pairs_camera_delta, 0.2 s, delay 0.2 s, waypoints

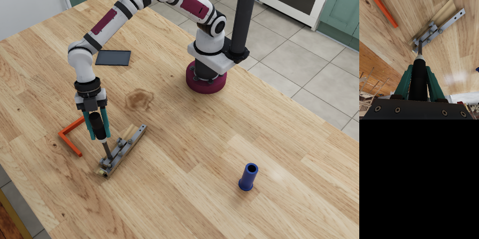R -236 44 909, 9 86 50, 98 -16 11, 33. Camera 940, 0 -60 -80

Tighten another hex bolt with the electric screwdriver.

position x=+0 y=+1 z=+2 grip=-13
